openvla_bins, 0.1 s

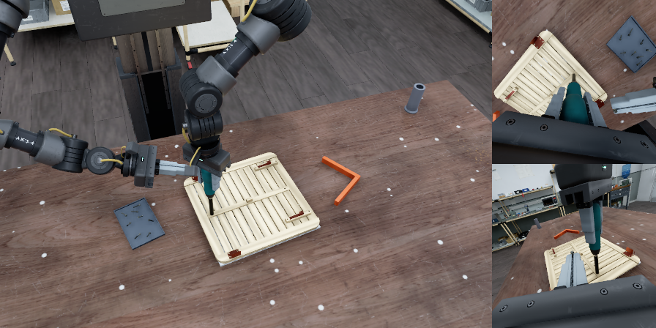R -168 15 1133, 97 11 21, 6 74 -67, 2. L -96 46 1094, -1 67 74, -84 -41 35, 34. Base. Camera 1007, 1 -67 -74

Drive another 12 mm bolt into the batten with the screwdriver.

128 128 128 128 128 128 7 128 128 128 128 128 128 1 128 128 128
